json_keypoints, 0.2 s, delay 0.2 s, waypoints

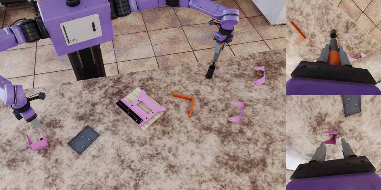R 471 -359 982, 1 -1 -100, 94 35 0, 50. L 451 670 1009, 0 1 -100, -18 98 1, 30. Base. Camera 1151 -114 1932, -52 23 -82, 41 91 0
{"right": {"points": [470.2, -358.5, 1102.2, 438.0, -371.4, 982.1, 503.6, -346.9, 982.3]}, "left": {"points": [450.9, 668.6, 1128.5, 446.4, 694.5, 1008.8, 455.5, 645.3, 1008.3]}, "base": [0.0, 0.0, 0.000]}

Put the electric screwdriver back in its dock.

{"right": {"points": [471.0, -360.0, 1101.7, 438.4, -371.4, 981.6, 503.9, -346.9, 981.9]}, "left": {"points": [451.7, 669.0, 1091.9, 448.2, 689.9, 972.1, 455.5, 650.4, 971.7]}, "base": [0.3, 0.0, 0.001]}
